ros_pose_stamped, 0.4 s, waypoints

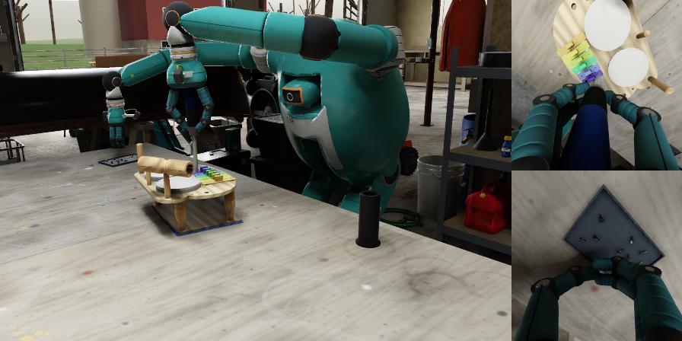R 502 -554 39, 0 0 -100, 57 82 0, 0, tips 0 -5 128, 12 3 129, -12 4 130. L 571 85 208, -5 3 -100, 69 -72 -6, 17, tips 0 17 145, 12 -17 146, -12 -16 147. Base. Camera 1105 1008 383, -59 -76 -26, -79 62 -3
right_pose: {position: {x: 0.5016, y: -0.5544, z: 0.0389}, orientation: {x: 0.298, y: 0.954, z: -0.001, w: 0.001}}
right_gripper: {position: 0.0000}
right_thumb: {thumb_x: 0.0000, thumb_y: -0.0053, thumb_z: 0.1284}
right_index: {index_x: 0.0115, index_y: 0.0032, index_z: 0.1294}
right_middle: {middle_x: -0.0115, middle_y: 0.0039, middle_z: 0.1297}
left_pose: {position: {x: 0.5706, y: 0.0848, z: 0.2077}, orientation: {x: -0.927, y: -0.373, z: 0.018, w: 0.023}}
left_gripper: {position: 0.0169}
left_thumb: {thumb_x: 0.0000, thumb_y: 0.0174, thumb_z: 0.1447}
left_index: {index_x: 0.0115, index_y: -0.0174, index_z: 0.1457}
left_middle: {middle_x: -0.0115, middle_y: -0.0159, middle_z: 0.1468}
base: {forward: 0.0000, left: 0.0000, turn_left: 0.000}

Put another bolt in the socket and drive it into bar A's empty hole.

right_pose: {position: {x: 0.4988, y: -0.5528, z: 0.0369}, orientation: {x: 0.299, y: 0.954, z: -0.001, w: 0.000}}
right_thumb: {thumb_x: 0.0000, thumb_y: -0.0049, thumb_z: 0.1284}
right_index: {index_x: 0.0115, index_y: 0.0028, index_z: 0.1291}
right_middle: {middle_x: -0.0115, middle_y: 0.0025, middle_z: 0.1289}
left_pose: {position: {x: 0.5706, y: 0.0849, z: 0.2047}, orientation: {x: -0.927, y: -0.373, z: 0.018, w: 0.024}}
left_gripper: {position: 0.0020}
left_thumb: {thumb_x: 0.0000, thumb_y: -0.0074, thumb_z: 0.1318}
left_index: {index_x: 0.0115, index_y: 0.0079, index_z: 0.1328}
left_middle: {middle_x: -0.0115, middle_y: 0.0022, middle_z: 0.1395}
base: {forward: 0.0000, left: 0.0002, turn_left: 0.000}
